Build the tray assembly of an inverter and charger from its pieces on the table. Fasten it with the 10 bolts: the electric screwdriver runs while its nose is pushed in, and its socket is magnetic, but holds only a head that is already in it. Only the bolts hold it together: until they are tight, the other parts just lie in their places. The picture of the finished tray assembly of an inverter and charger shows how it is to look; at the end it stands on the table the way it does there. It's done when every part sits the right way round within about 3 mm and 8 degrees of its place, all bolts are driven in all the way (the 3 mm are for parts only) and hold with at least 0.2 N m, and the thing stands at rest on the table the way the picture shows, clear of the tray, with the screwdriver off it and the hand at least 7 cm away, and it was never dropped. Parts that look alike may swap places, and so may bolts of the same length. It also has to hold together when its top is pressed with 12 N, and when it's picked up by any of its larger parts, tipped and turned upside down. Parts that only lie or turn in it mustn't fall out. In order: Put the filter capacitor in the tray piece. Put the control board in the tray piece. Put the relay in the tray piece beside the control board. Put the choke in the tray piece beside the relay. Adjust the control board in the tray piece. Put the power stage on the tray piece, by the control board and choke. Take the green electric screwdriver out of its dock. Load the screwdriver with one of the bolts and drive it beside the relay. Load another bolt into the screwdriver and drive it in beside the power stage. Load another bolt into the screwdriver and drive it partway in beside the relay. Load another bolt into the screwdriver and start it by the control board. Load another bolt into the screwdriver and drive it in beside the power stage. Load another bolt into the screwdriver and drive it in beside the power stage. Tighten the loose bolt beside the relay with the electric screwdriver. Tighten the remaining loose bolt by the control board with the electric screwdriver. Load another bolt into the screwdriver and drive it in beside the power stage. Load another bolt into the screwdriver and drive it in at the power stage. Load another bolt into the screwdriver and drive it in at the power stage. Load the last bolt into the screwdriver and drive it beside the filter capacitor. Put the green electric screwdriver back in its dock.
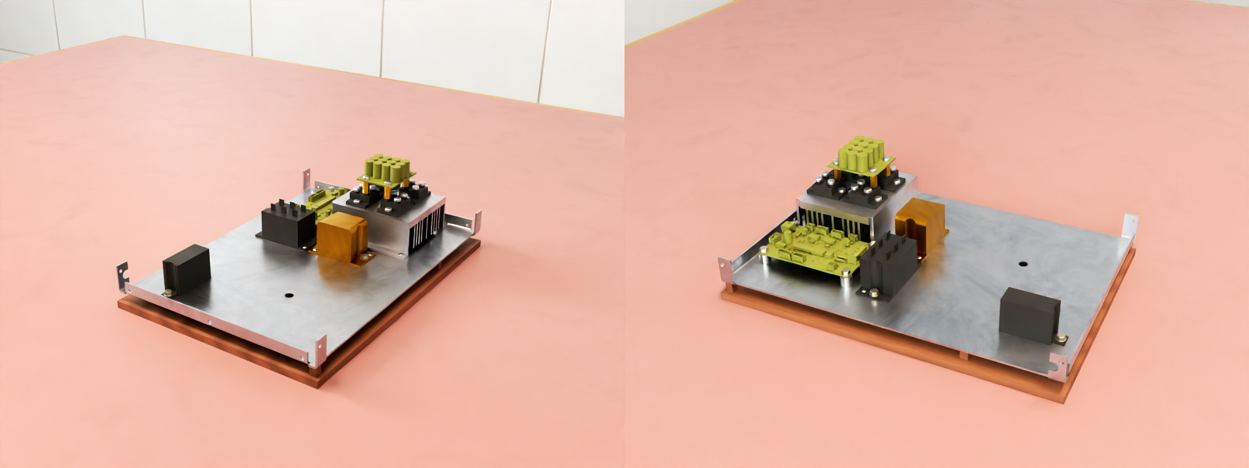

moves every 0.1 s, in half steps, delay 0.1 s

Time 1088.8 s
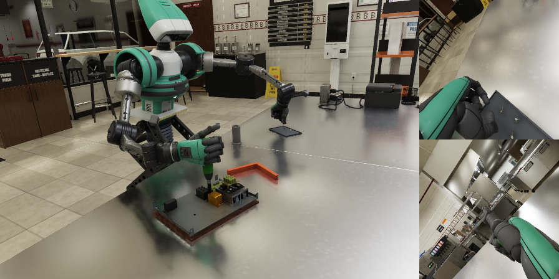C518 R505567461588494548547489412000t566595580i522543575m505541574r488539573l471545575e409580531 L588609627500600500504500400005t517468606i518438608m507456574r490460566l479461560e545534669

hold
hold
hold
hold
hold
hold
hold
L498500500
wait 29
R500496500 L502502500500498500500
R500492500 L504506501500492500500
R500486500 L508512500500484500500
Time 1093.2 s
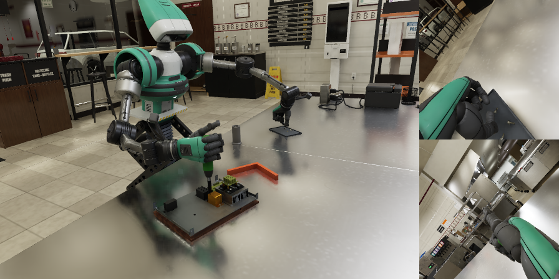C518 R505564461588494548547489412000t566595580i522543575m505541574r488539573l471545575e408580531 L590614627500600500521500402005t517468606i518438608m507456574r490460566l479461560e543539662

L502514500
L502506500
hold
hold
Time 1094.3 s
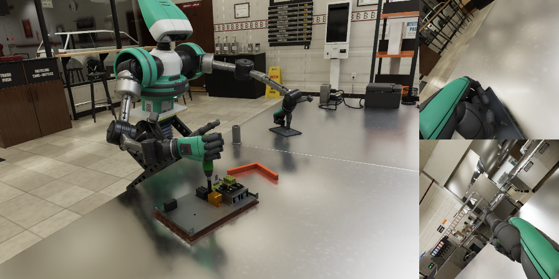C518 R505564461588494548547489412000t566595580i522543575m505541574r488539573l471545575e408580531 L591616627500600500523500403005t517468606i518438608m507456574r490460566l479461560e543540660

hold
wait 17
L500500502
L500502502
L500504500
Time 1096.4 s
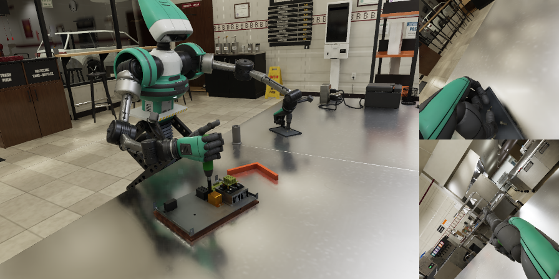C518 R505564461588494548547489412000t566595580i522543575m505541574r488539573l471545575e408580531 L591617627500600500523500403005t517468606i518438608m507456574r490460566l479461560e543540660

hold
hold
L500500502
L500502502
hold
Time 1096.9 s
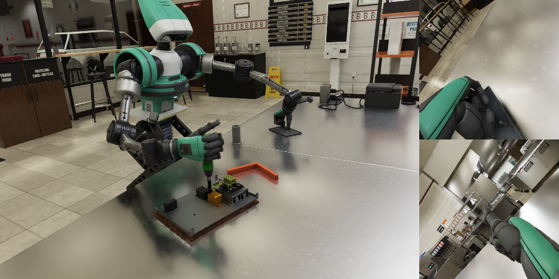C518 R505564461588494548547489412000t566595580i522543575m505541574r488539573l471545575e408580531 L591617627500600500523500403005t517468606i518438607m507456574r490460566l479461560e543541660

L500498500
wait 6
L498500502
Lt500497500i500503500
Lt500495500i500505500
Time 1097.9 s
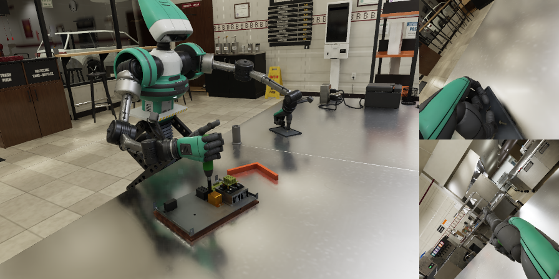C518 R505564461588494548547489412000t566595580i522543575m505541574r488539573l471545575e408580531 L591617627500600500523500403004t517467606i518439608m507456574r490460566l479461560e543541660

hold
Li500505500
Li500505500
Lt500499500i500505500
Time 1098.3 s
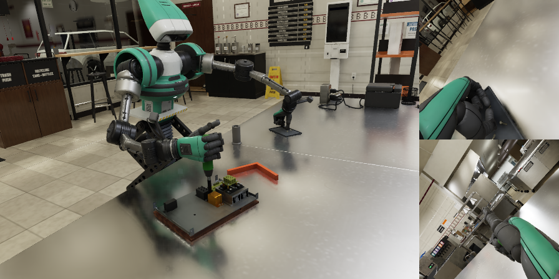C518 R505564461588494548547489412000t566595580i522543575m505541574r488539573l471545575e408580531 L591617627500600500523500403000t517463606i519444608m507456574r490460566l479461560e543541660

Lt500498500i500504500
Lt500497500
Lt500496500
Lt500500499i500502499
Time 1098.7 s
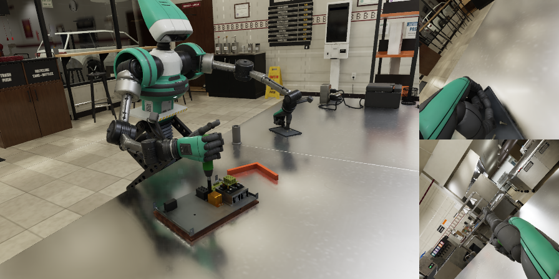C518 R505564461588494548547489412000t566595580i522543575m505541574r488539573l471545575e408580531 L591617627500600500523500403000t517461607i519448608m507456574r490460566l479461560e543541660

L500500500t501498498i501504498m500500498r500500497l500499498
L500498500i501504497m500500497l501500497
L500494500i501504498m500500497r500500497l501500497
L500490502t500497499m500500497r500500497l501500497
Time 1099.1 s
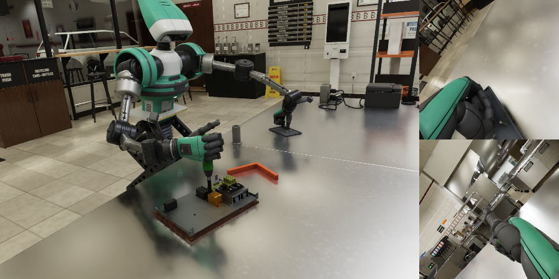C518 R505564461588494548547489412000t566595580i522543575m505541574r488539573l471545575e408580531 L591617627500600500523500403000t518461606i519449608m507456571r490460563l479461558e543541660

L500490502m500500497r500500497
Lm500500497r500500497l500500498
Lm500500497r500499498l500499498
L500498502
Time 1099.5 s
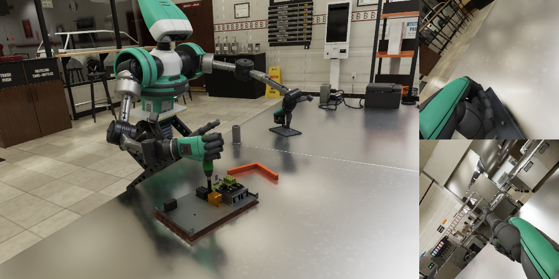C518 R505564461588494548547489412000t566595580i522543575m505541574r488539573l471545575e408580531 L591616627500600500523500403000t518461606i520449608m507456568r490460560l479461555e543540660

Lm500499498
Lr499499499l500499499
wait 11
L502498500498500500500
L502494498
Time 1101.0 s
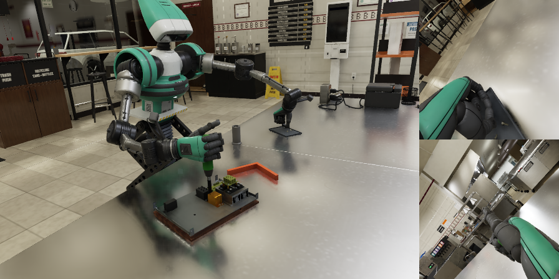C518 R505564461588494548547489412000t566595580i522543575m505541574r488539573l471545575e408580531 L591615627500600500523500403000t518461606i520449608m507455565r490458558l479459553e543540661

L507486493498506498500
L514476482498516498500
L522470470499528496500
L526468454498540491500
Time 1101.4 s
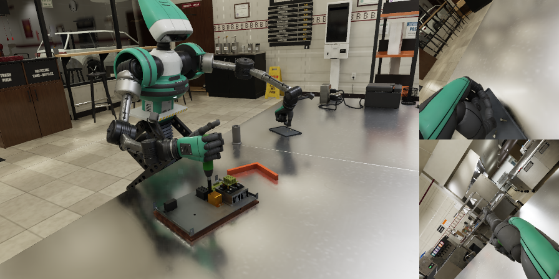C518 R505564461588494548547489412000t566595580i522543575m505541574r488539573l471545575e408580531 L595610622502600499509499400000t518461606i520449608m507455565r490458558l479459553e543538659

L526470444496550489500
L518472440497554487500
L508476442497556487500
L497480442499558485500e506472511
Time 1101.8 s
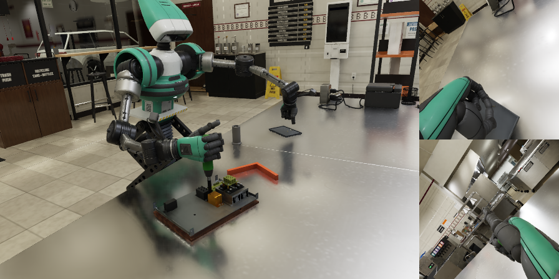C518 R505564461588494548547489412000t566595580i522543575m505541574r488539573l471545575e408580531 L598605610509599494470497405000t518461606i520449608m507455565r490458558l479459553e544534658

L491484445499558485500
L484486446501556484500
L482486449501556484500i500504497
L477488451501556484500
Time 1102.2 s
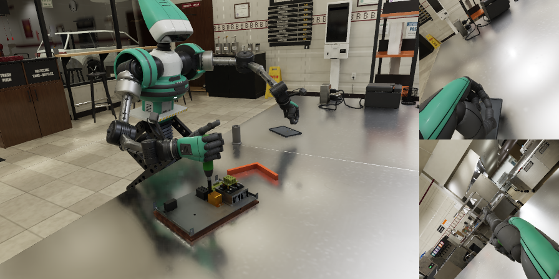C518 R505564461588494548547489412000t566595580i522543575m505541574r488539573l471545575e408580531 L596603599516598491438503422000t518461606i519449608m507455565r490458558l479459553e545529660

L475490452503556484500i501504497e502480511
L470492447504556482500
L468494447504556480500
L465496450506554481500
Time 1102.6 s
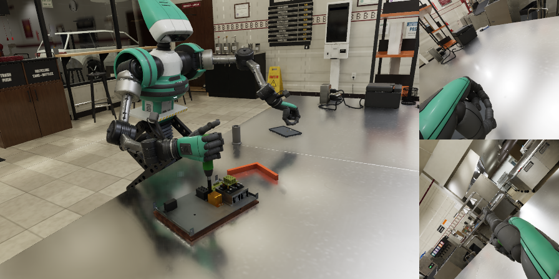C518 R505564461588494548547489412000t566595580i522543575m505541574r488539573l471545575e408580531 L591601588524596486413515453000t518461606i519449608m507455565r490458558l479459553e545526662

L467496452508554479500e498486498
L465496452508554479500
R500496502 L462498454510554480500
R500492502 L460500455510552480500e498490491
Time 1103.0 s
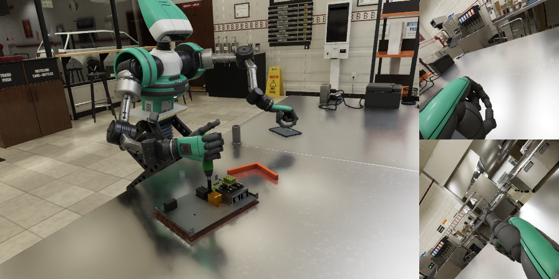C518 R505564461588494548547489412000t566595580i522543575m505541574r488539573l471545575e408580531 L584600578531593482405530491000t518461606i519449608m507455565r490458558l479459553e544524661

R501480504500498502500 L460500455511552478500
R506466511503496505500 L458500455513552478500e500504498
R514458523507492506500 L458500457515552477500
R529456540511484508500 L457502461515552477500e502512502
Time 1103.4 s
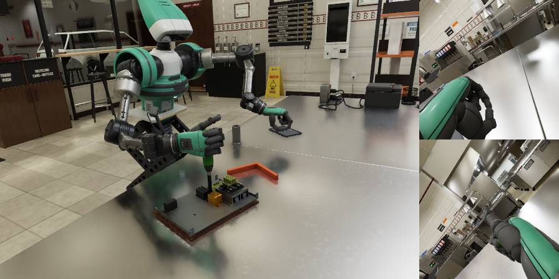C518 R507557464586494551551494414000t566595580i522543575m505541574r488539573l471545575e406578529 L575600567539589478418545534000t518461606i519449608m507455565r490458558l479459553e544524659

R541458557512480511500 L455502460513552474500e501516504
R550468573516478513500 L453506462515550475500
R557480583518476514500 L451504461517548475500e499514496
R560488586516478511500 L446504463518548473500
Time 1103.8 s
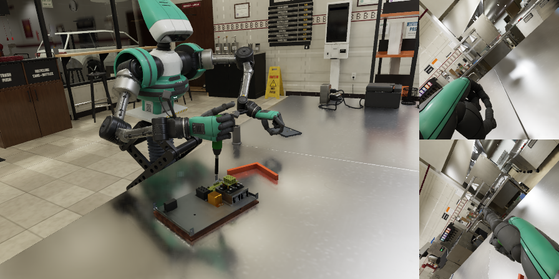C518 R518552481576494564564508424000t566595580i522543575m505541574r488539573l471545575e405574525 L565601558546585473444551566000t518461606i519449608m507455565r490458558l479459553e544526658

R561494584514478511500 L444508464520548473500e498508491
R561500584514478513500 L444506464520548473500e496508489
R559502583514478513500 L445508468520546473500
R556504587514480511500 L442510472522546472500e497504487
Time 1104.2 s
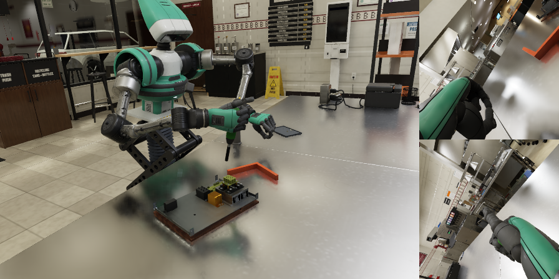C518 R530552499566492575574521436000t566595580i522543575m505541574r488539573l471545575e409572524 L554603551553579469481547586000t518461606i519449608m507455565r490458558l479459553e543527655

R556510587514480511500 L440514476524546470500
R556512587514480511500 L439516479524544470500e494498478
R556514585514480513500 L437516481524544470500e493498476
R556518585514480513500 L431520486524542470500e491498474
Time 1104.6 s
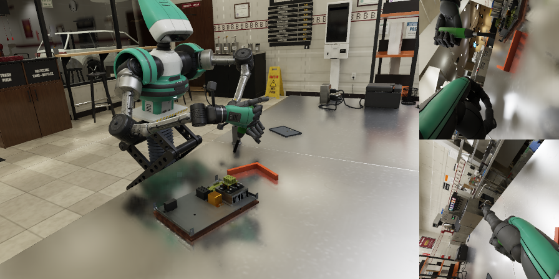C518 R540555515557489582580532449000t566595580i522543575m505541574r488539573l471545575e417573524 L543606546558574466514532594000t518461606i519449608m507455565r490458558l479459553e542527651

R556522585514480511500 L428522492524540470500e488496471
R554526584514480511500 L426528501526538471500e488500471
R551530582514480513500 L429532508524534474500e488508477
R548538575514480513500 L440532512518526479500e493516484
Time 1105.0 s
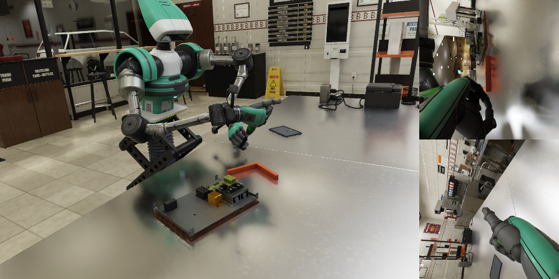C518 R550561533545484588583544465000t566595580i522543575m505541574r488539573l471545575e429575527 L528612546563568462544509589000t518461606i519449608m507455565r490458558l479459553e540528645

R546538566512482511500 L461522512513516486500e497516493
R539542561509486508500 L478520510507510493500
R530530555505492505500 L491510504e501518506
R520520553503496505500 L498506502e502520511
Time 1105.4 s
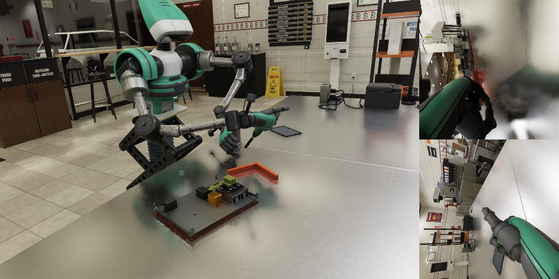C518 R558568546536479591584550478000t566595580i522543575m505541574r488539573l471545575e438576532 L522616547564566461552500586000t518461606i519449608m507455565r490458558l479459553e539531644

R510510549 L500502502500500500500
R503506544
R499504535
R497502526
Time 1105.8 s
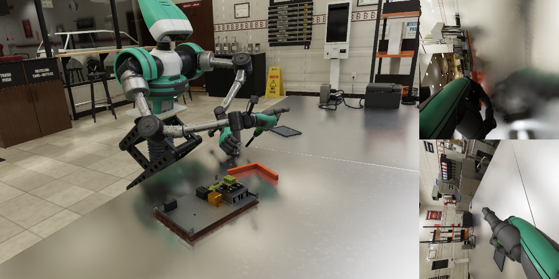C518 R559570556536479591583551479000t566595580i522543575m505541574r488539573l471545575e438578535 L522616547564566461552500586000t518461606i519449608m507455565r490458558l479459553e540532645

R497500516
hold
hold
R500498502
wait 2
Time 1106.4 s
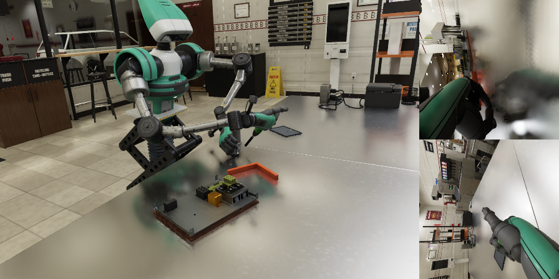C518 R559571557536479591583551479000t566595580i522543575m505541574r488539573l471545575e438579535 L522616547564566461552500586000t518461606i519449608m507455565r490458558l479459553e540532645

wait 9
R495498493 L500498500
R487500483
R479502471 L502500500
R477502465498500502500
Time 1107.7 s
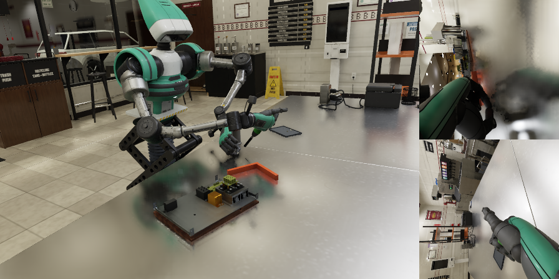C518 R556571553536479591583551478000t566595580i522543575m505541574r488539573l471545575e436579534 L523616547564566461552500586000t518461606i519449608m507455565r490458558l479459553e540532645

R475500462e481492484
R474502466
R478504477
R487506491
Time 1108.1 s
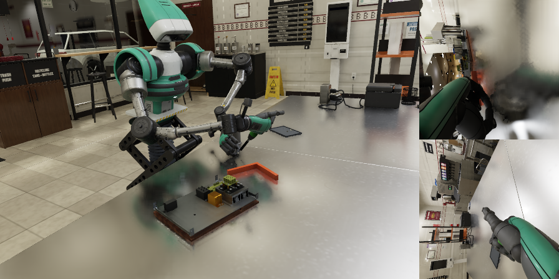C518 R552572547536480591583551478000t566595580i522543575m505541574r488539573l471545575e432578532 L523616547564566461552500586000t518461606i519449608m507455565r490458558l479459553e540532645

R494506501
R495504503 L498498500
R493506505
R493508505
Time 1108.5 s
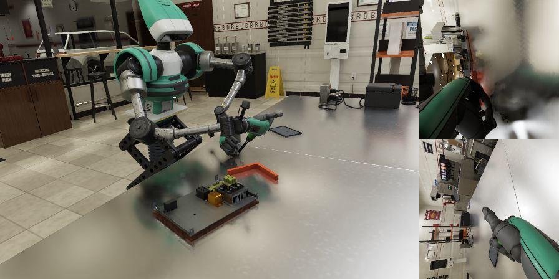C518 R551574547536480591583551478000t566595580i522543575m505541574r488539573l471545575e431579532 L523616547564566461552500586000t518461606i519449608m507455565r490458558l479459553e540532645

R493510507 L500498502
R494510511
R493512513
R491512513
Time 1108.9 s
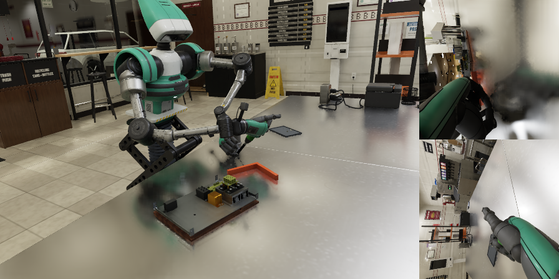C518 R550575549536480591583551478000t566595580i522543575m505541574r488539573l471545575e429580533 L522616548564566461552500585000t518461606i519449608m507455565r490458558l479459553e540532645

R492512509
R493510505
Rm500501496
R497508504
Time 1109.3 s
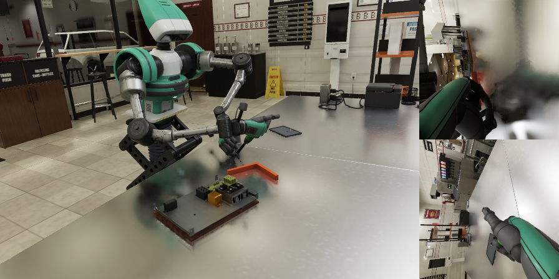C518 R549576549535481592583551478000t566595580i522543575m505541574r488539573l471545575e429580533 L522616548564566461552500585000t518461606i520449608m507455565r490458558l479459553e540533645

R499508504 L505498497i500503498
R501508504
R499508504
R497506504
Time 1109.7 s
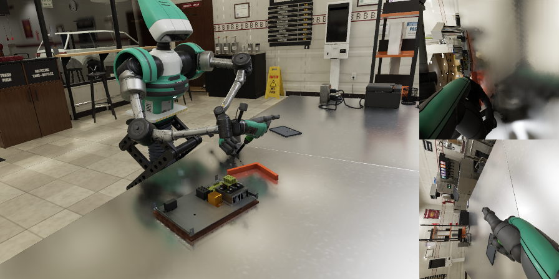C518 R549576550536481591583551478000t566595580i522543575m505541574r488539573l471545575e429580533 L522616548564566461552500585000t519461606i519449607m507455565r490458558l479459553e540533645

R495506505 Lt499497499
R497506505
hold
R498508502
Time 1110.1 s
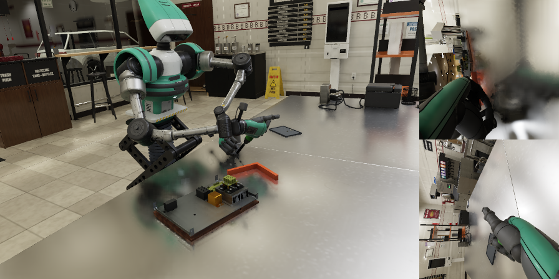C518 R549576550535481592583551478000t566595580i522543575m505541574r488539573l471545575e429580533 L522616548564566461552500585000t519461606i519449607m507455565r490458558l479459553e540533645

R498504498
R503498495
R506492493
R506492491
